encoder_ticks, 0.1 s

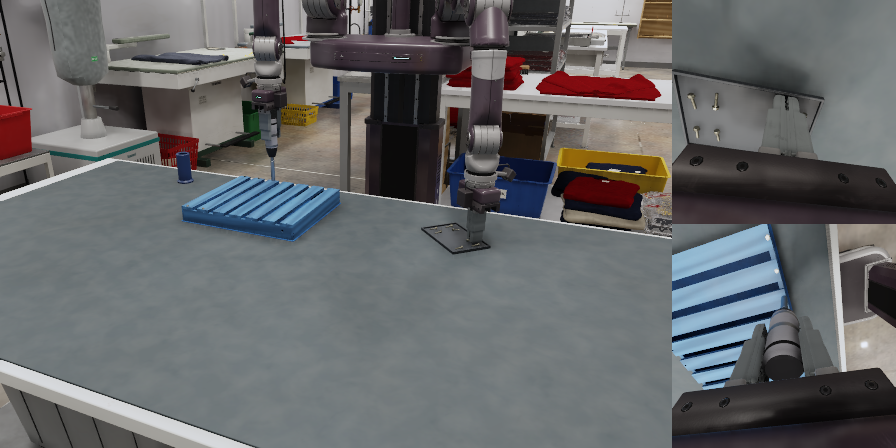R joints 12 17 60 102 -26 1 -70, 306 -241 172, -1 -1 -100, -100 9 1, 33. L joints 23 84 3 85 -1 9 -68, 423 342 17, 0 0 -100, 72 69 0, 2. Torso joints 849. Base. Camera 1628 515 532, -85 -36 -38, -39 92 0
2181,2245,2728,3206,1751,2062,1247,33,2307,3001,2081,3012,2039,2147,1274,2,849,0,0,2048

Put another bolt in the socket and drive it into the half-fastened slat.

2182,2249,2728,3204,1751,2060,1246,0,2305,2977,2084,3033,2039,2149,1277,0,849,0,0,2048
